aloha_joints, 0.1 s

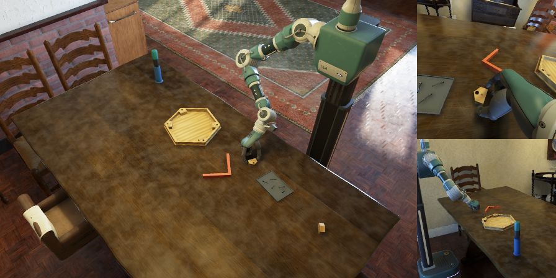R joints 20 49 -72 110 -12 -55 120, 427 -103 782, 19 39 -90, 91 -42 1, 33, tips 15 14 124, 15 80 125, 6 44 74, -10 40 66, -22 39 59. Torso joints 791. Base. Camera 1262 528 2011, -46 -52 -72, -73 68 -2
[0.348, 0.849, -1.262, 1.923, -0.209, -0.968, 2.088, 0.35, 0.015, 0.014, 0.124, 0.015, 0.080, 0.125, 0.006, 0.044, 0.074, -0.010, 0.040, 0.066, -0.022, 0.039, 0.059, 0.791, 0.000, 0.000, 0.000]

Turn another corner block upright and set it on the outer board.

[0.432, 0.794, -1.312, 1.933, -0.100, -1.165, 1.946, 0.35, 0.015, 0.014, 0.124, 0.015, 0.081, 0.125, 0.006, 0.044, 0.074, -0.010, 0.040, 0.066, -0.021, 0.039, 0.059, 0.790, 0.000, 0.000, 0.000]
